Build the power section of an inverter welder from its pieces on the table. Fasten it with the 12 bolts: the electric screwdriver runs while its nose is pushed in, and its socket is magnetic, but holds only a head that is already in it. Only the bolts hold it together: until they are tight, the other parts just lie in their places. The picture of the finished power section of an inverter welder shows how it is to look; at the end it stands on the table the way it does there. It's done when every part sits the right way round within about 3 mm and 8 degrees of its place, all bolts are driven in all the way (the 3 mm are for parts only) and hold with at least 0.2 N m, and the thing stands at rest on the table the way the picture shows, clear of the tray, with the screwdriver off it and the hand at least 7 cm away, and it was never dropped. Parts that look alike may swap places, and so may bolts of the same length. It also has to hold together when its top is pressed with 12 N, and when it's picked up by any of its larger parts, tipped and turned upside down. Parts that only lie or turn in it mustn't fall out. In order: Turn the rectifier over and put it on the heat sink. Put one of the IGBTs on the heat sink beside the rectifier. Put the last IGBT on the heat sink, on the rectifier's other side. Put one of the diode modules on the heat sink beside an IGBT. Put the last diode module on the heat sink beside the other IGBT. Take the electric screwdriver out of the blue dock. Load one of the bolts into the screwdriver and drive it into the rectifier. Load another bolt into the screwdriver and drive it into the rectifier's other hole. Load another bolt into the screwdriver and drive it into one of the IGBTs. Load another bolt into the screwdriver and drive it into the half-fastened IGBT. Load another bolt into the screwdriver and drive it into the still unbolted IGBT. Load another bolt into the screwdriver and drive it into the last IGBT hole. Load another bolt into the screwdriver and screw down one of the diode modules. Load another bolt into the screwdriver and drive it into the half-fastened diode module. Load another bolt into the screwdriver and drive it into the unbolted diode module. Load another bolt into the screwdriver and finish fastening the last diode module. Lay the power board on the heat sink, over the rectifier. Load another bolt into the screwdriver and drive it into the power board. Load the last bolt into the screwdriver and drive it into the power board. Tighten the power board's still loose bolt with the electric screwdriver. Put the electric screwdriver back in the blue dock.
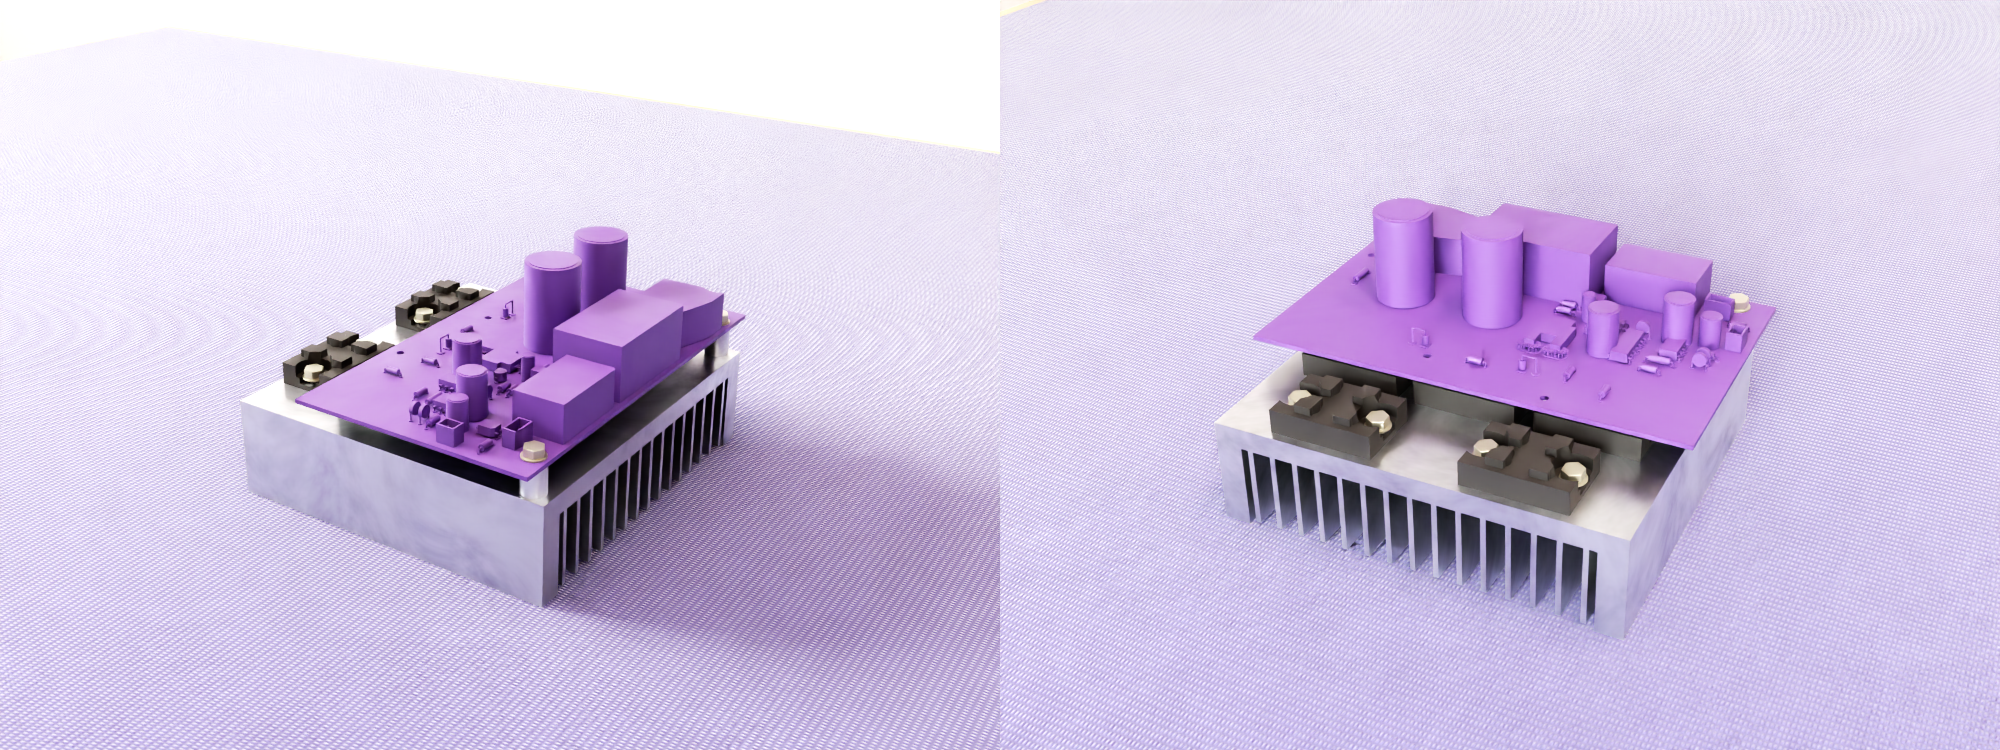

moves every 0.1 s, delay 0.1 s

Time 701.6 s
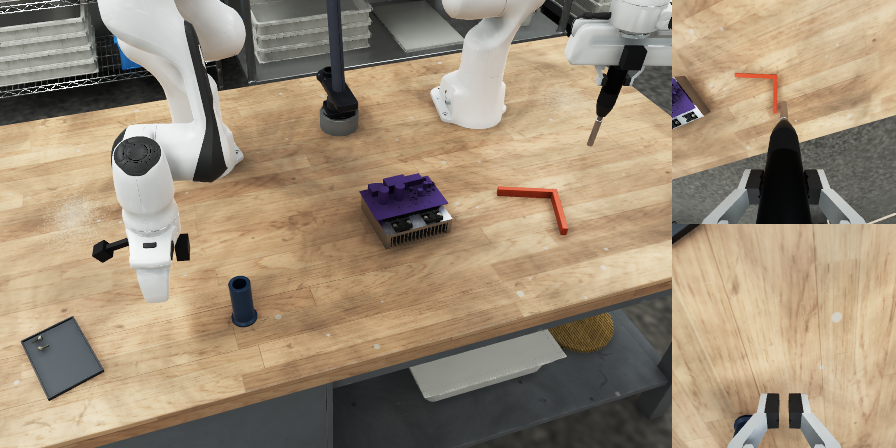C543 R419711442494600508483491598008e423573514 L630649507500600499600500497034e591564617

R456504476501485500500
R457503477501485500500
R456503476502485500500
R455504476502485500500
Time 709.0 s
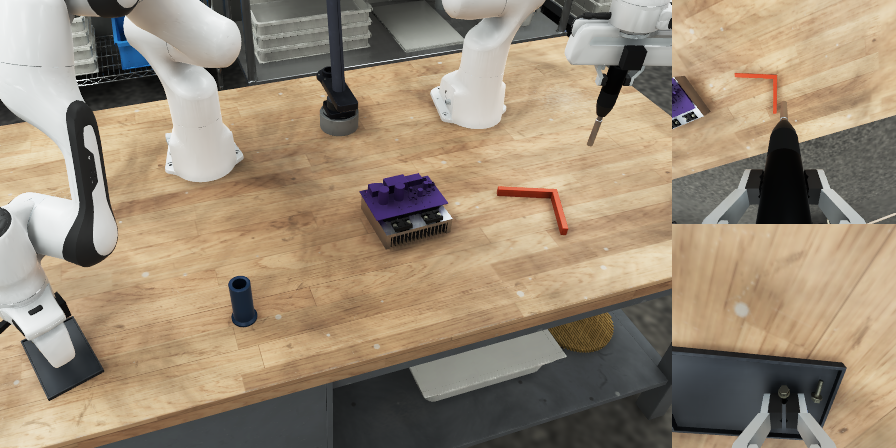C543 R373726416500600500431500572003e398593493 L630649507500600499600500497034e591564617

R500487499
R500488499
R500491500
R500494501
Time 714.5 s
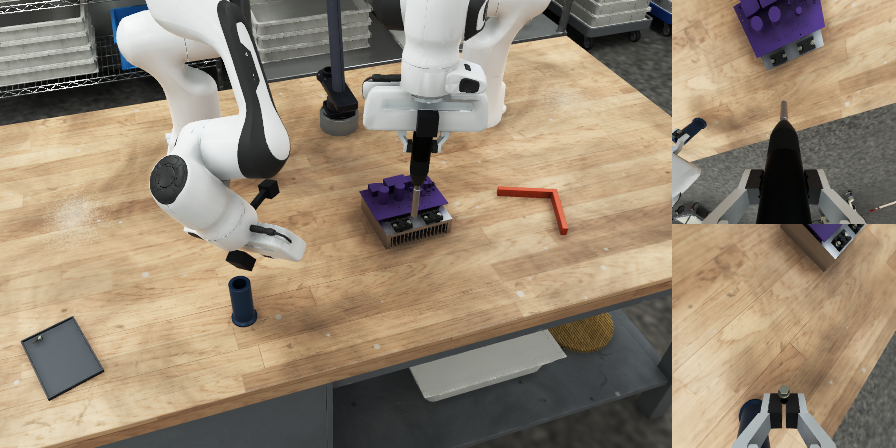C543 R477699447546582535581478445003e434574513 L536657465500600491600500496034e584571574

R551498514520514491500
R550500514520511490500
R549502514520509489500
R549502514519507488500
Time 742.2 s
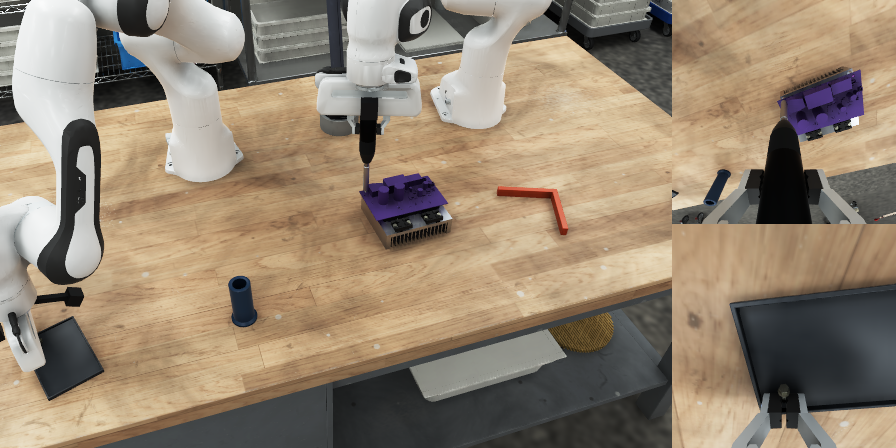C543 R365728417500600500551500414003e409596487 L516677508500600492600500496034e580566591

L500506501
R500500500500500500507 L500506501
hold
hold
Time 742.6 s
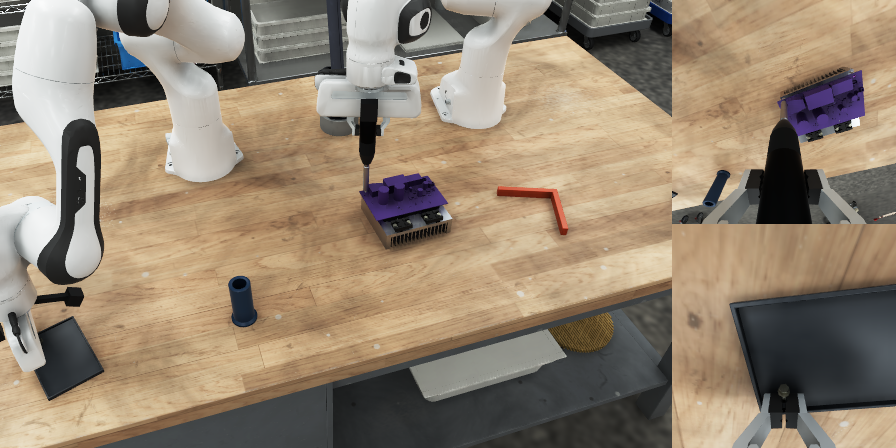C543 R365728417500600500551500414003e409596487 L516678508500600491600500496034e580566591

hold
hold
R500499500
R500497500
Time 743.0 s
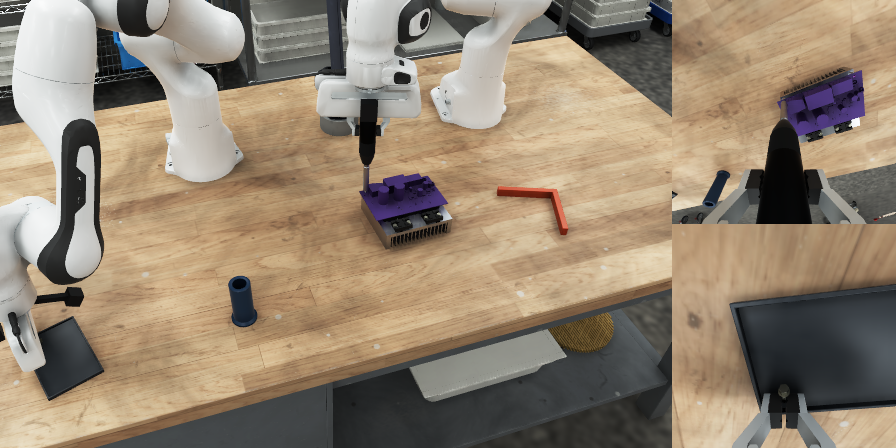C543 R365728417500600500551500414003e409596487 L516678508500600491600500496034e580566591

R500493500
R500490500
R500487500
R500486499
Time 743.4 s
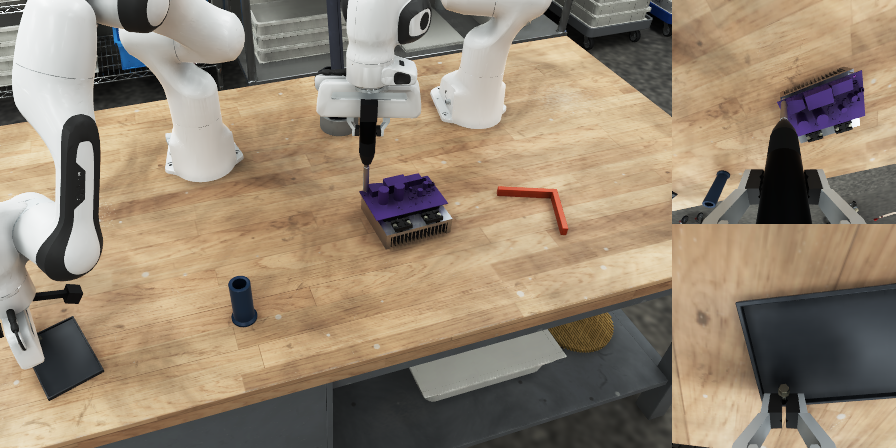C543 R365725417500600500551500414003e409594489 L516678508500600491600500496034e580566591

R500488499
R500492499
R499496500
hold
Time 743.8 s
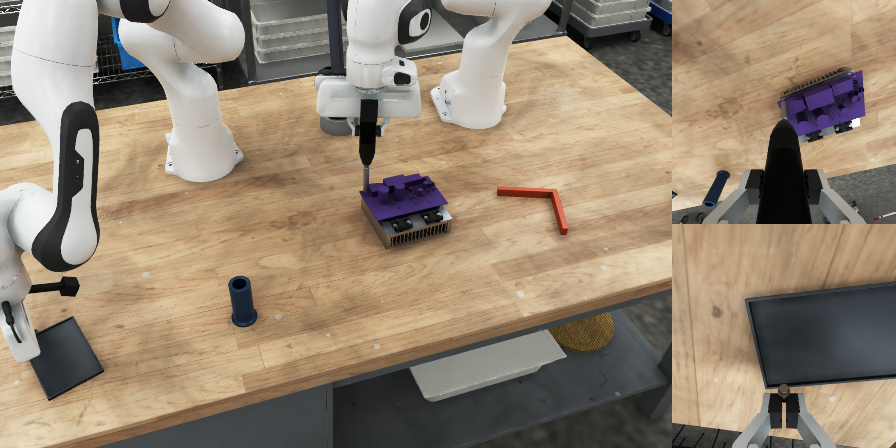C543 R365721416500600500551500414003e410592490 L516678508500600491600500496034e580566591

hold
hold
hold
hold
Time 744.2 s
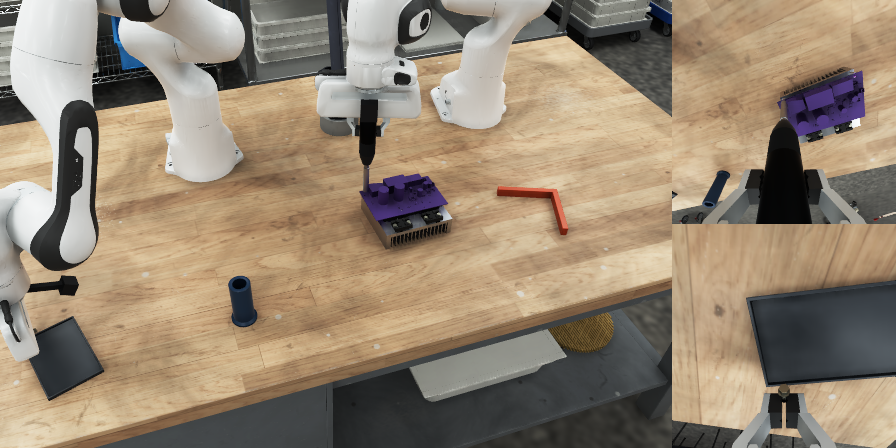C543 R365720416500600500551500414003e410592490 L516678508500600491600500496034e580566590

hold
hold
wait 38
R503498501500500499500 L500502500
R507495502 L500500500
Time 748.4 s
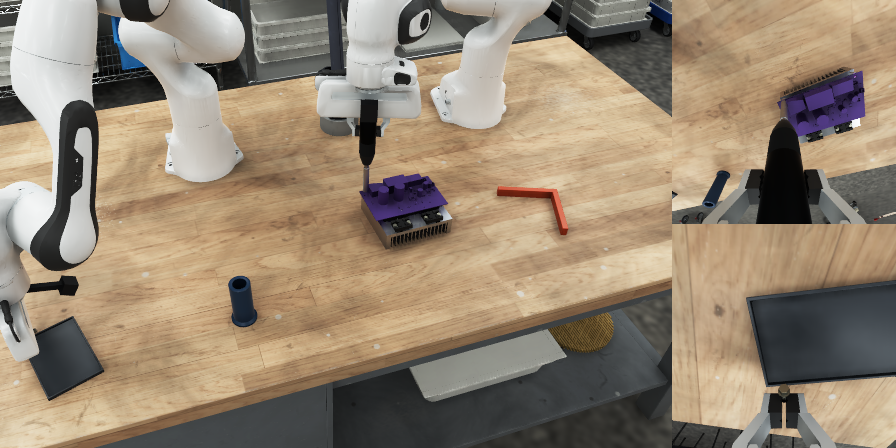C543 R365720416500600500551500414003e410591491 L516678508500600491600500496034e580566590

R513491504501501497500 L500497500
R521488507502501495500 L500493500
R530483509503501492500 L500487500
R539479510503501491500 L500480499
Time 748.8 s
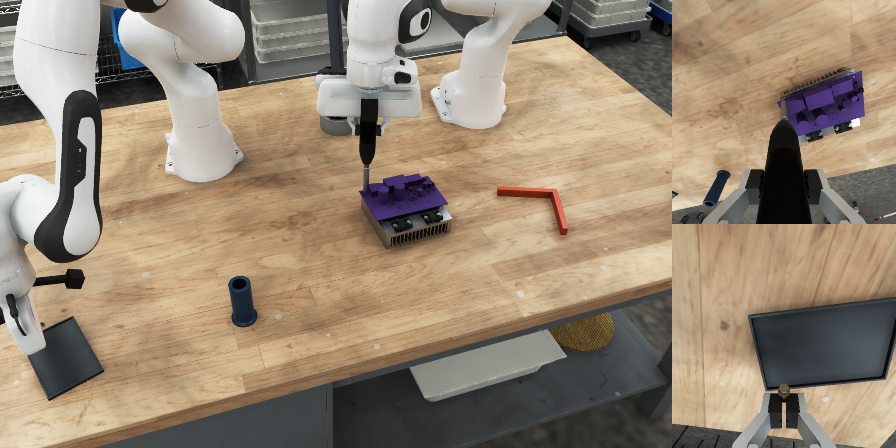C543 R372716419505600501550498414003e411586495 L516677508500600492600500496034e580566592

R543480512504501490500 L501476497
R545483514505501489500 L504473494
R546485514505502488500 L506471488499500500500
R550486513504502488500 L508472483
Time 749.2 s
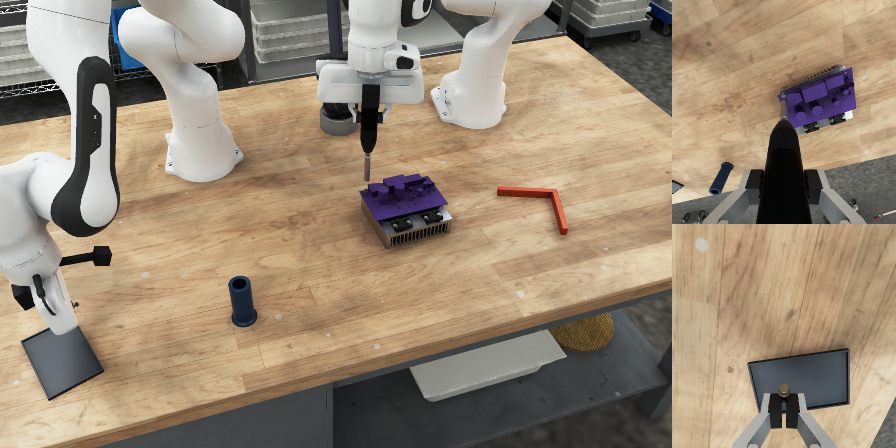C543 R387709423518598506549496413003e414581501 L517668507500600491600500496034e581565597

R551489514505501488500 L512474477
R550491514505501488500 L515475472
R549492514505502487500 L518477466
R550493515505502487500 L518479463
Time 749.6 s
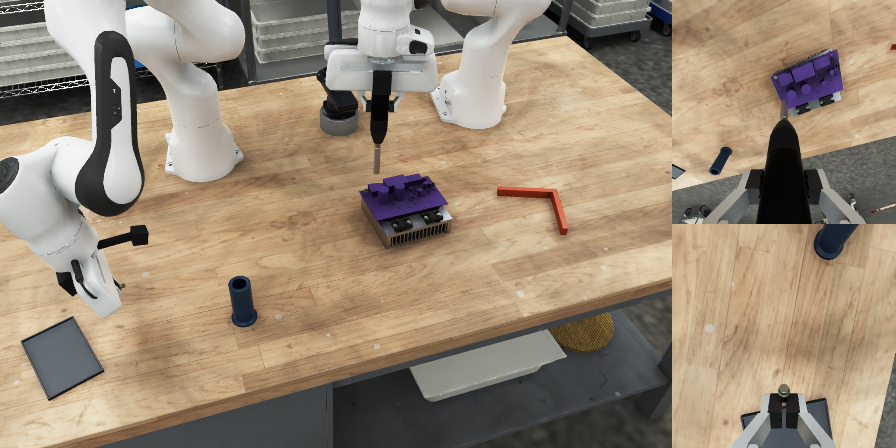C543 R410704430535593511545494411003e417576508 L522656496500600491600500496034e582565596

R550493515505501488500 L519483461
R550493514505501488500 L519486459
R550492513505502487500 L519493459
R551493513505502487500 L518499461
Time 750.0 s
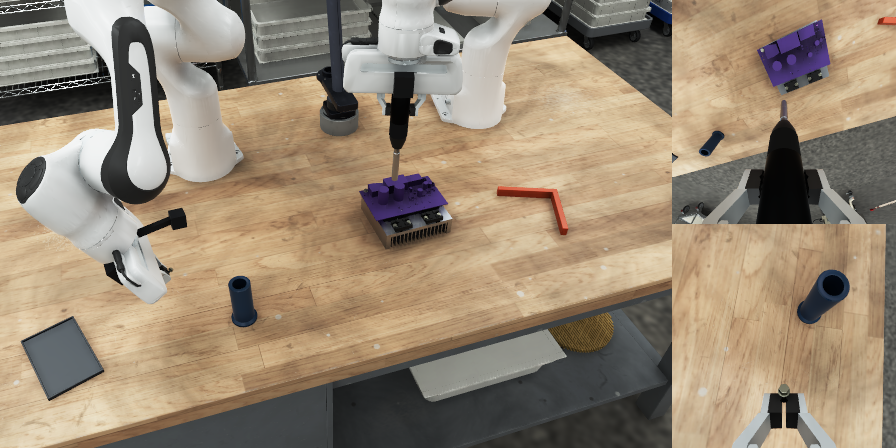C543 R428701435549586516542492410003e419574511 L529650482500600491600500496034e583566589

R551492513505501488500 L514505468
R551493513506501488500 L511510474
R550493513506501488500 L507512483
R549494514505501487500 L504512490499500500500
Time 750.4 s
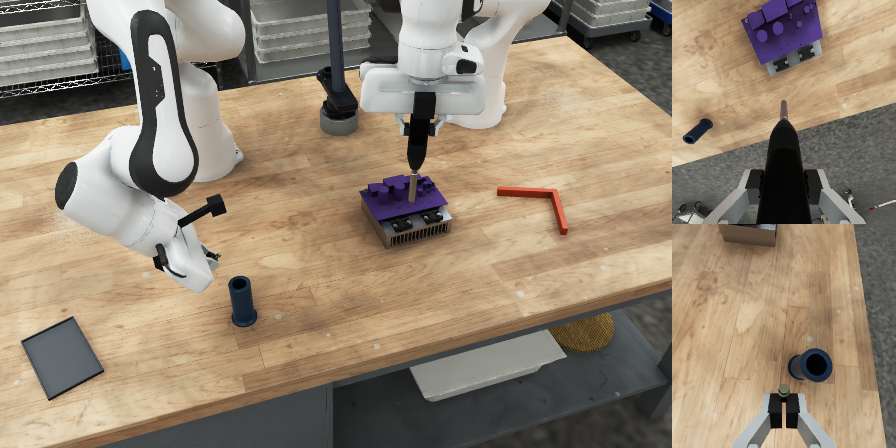C543 R452698441565573521538493408003e423573512 L536652467500600491600500496034e584570576

R549495514505501487500 L500508496
R550496514505502488500 L499506499
R550497514506501488500 L500503500
R549497514506501488500
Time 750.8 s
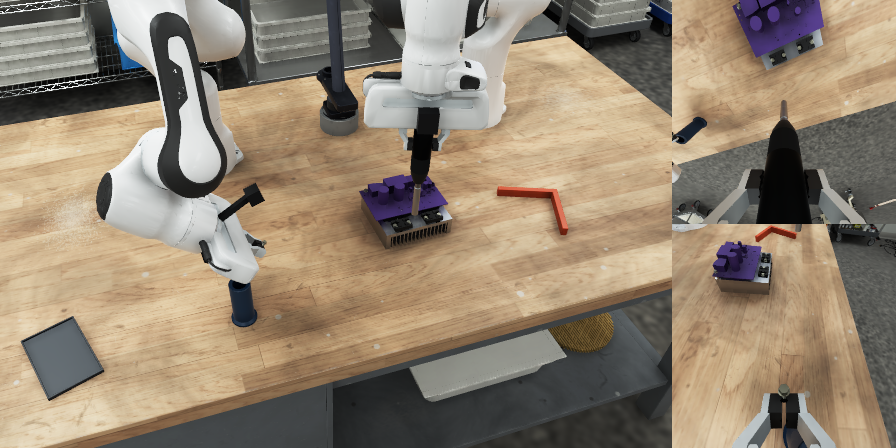C543 R473696447576560525535493407003e426574511 L537656465500600490600500496034e584570575

R549497513506501488500
R551496513505501488500
R551497514505501488500
R550499515505501488500
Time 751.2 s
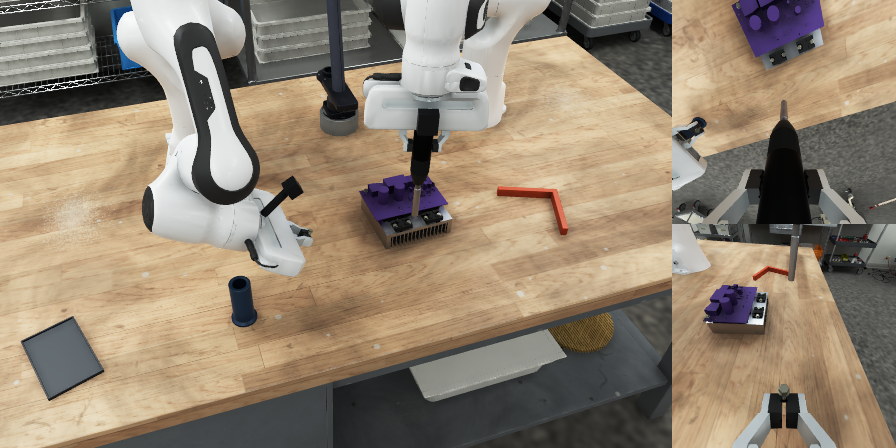C543 R493694453585544528533495406003e430577507 L537656465500600490600500496034e584570575

R550502515506501488500
R550505514506501488500
R549509514506501488500
R546512513505501489500
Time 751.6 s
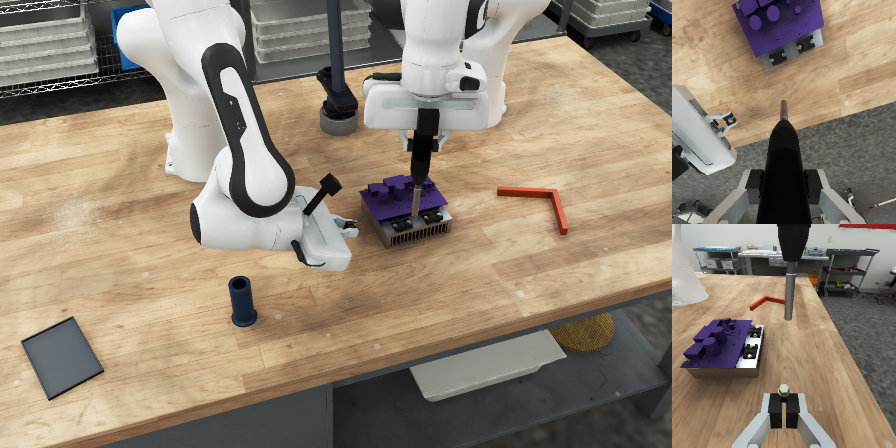C543 R514695459591527530532498405003e435583500 L537656465500600490600500496034e584570575

R542513511505501490500
R538512511504501492500
R531511509503501494500
R523508507
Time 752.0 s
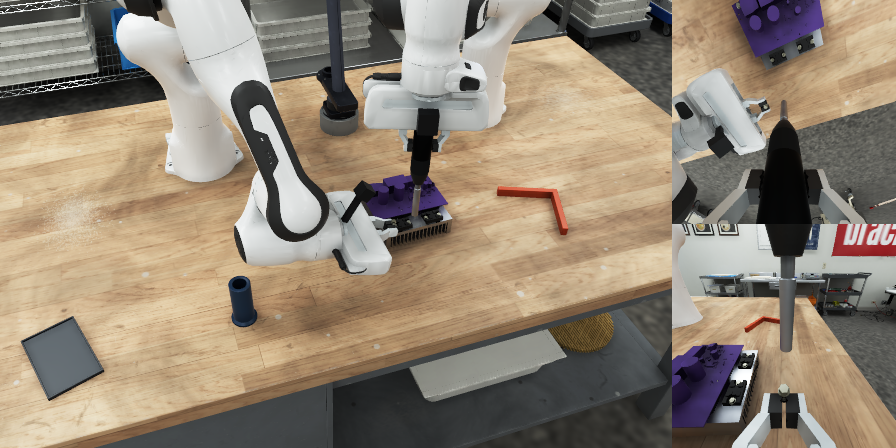C543 R529700464594514531532499405003e440590494 L537656465500600490600500496034e584570575

R515505504501501498500
R509502502
hold
hold
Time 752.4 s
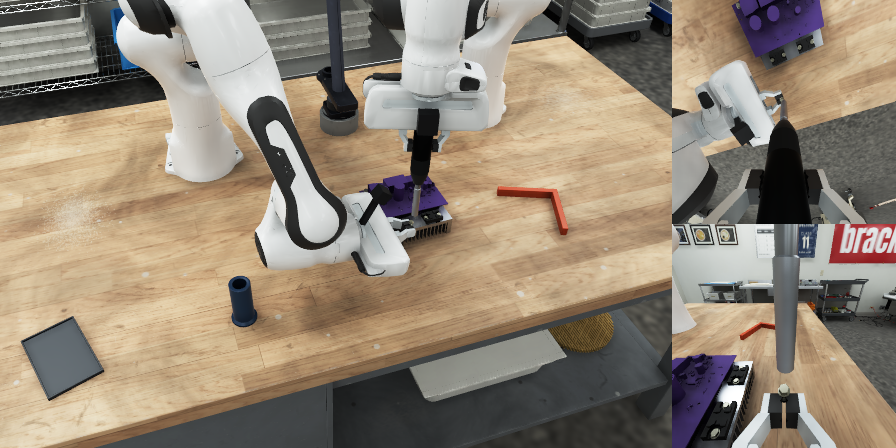C543 R537702466595510530530500405003e443594491 L537656465500600490600500496034e584570575

R500500500
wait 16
L499500500
L499502501
L499505501
L499507500
